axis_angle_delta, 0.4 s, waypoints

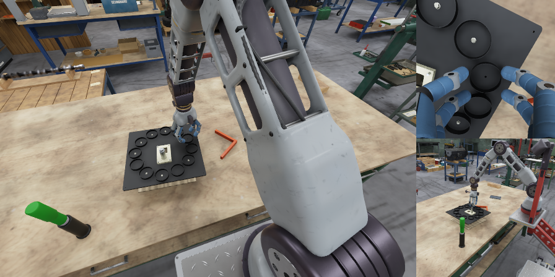R 791 88 117, 0 0 -100, 31 -95 0, 43, tips 19 -30 146, 18 29 146, -18 30 146, -18 -30 146. Base. Head -18 48. Camera 254 166 684, 64 -21 -74, -31 -95 0

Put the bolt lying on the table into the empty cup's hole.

position: 0.1 0.0 2.3; rotation: -0.35 0.92 -0.17 0.1; gripper: 4.8; thumb: -0.1 -0.2 0.0; index: 0.0 0.3 0.1; middle: 0.0 0.1 0.1; ring: 0.0 -0.2 0.1
base: 0.0 0.0 0.0
head: 0.1 0.0
